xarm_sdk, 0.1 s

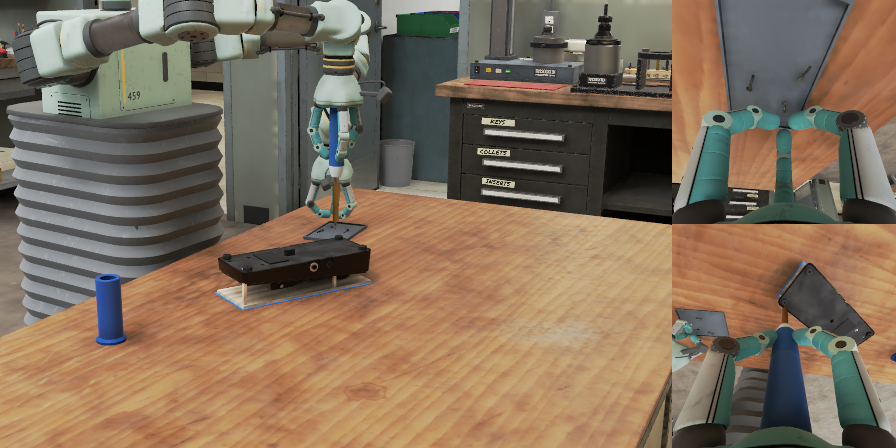R 542 51 236, -1 0 -100, -25 -97 0, 22, tips 0 -17 146, 17 10 146, -18 11 147. L 359 315 29, -8 16 -98, -59 -80 -8, 12, tips 0 14 132, 12 -7 133, -12 -7 132. Base. Camera 1527 -1461 576, -53 81 -26, 84 55 0
right.set_servo_cartesian([542.2, 51.2, 236.5, 179.7, 0.7, -14.6])
right.set_gripper_position(134)
right.move_thumb(0.0, -17.3, 145.9)
right.move_index(17.1, 9.9, 145.7)
right.move_middle(-17.7, 10.7, 146.5)
left.set_servo_cartesian([359.0, 314.9, 29.3, -175.3, 9.0, -35.6])
left.set_gripper_position(71)
left.move_thumb(0.0, 14.0, 132.4)
left.move_index(12.0, -6.9, 132.6)
left.move_middle(-12.2, -7.0, 132.4)
base.move(0.0, 0.0, 0.0)

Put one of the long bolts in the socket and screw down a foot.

right.set_servo_cartesian([542.0, 50.5, 235.9, 179.7, 0.7, -14.6])
right.set_gripper_position(46)
right.move_thumb(-2.0, 4.7, 133.9)
right.move_index(-14.9, -4.2, 121.8)
right.move_middle(16.2, -7.4, 122.5)
left.set_servo_cartesian([357.7, 315.2, 26.1, -175.2, 8.9, -35.6])
left.set_gripper_position(72)
left.move_thumb(0.0, 14.4, 132.5)
left.move_index(12.1, -6.7, 132.5)
left.move_middle(-11.5, -6.9, 132.0)
base.move(0.1, 0.2, 0.0)
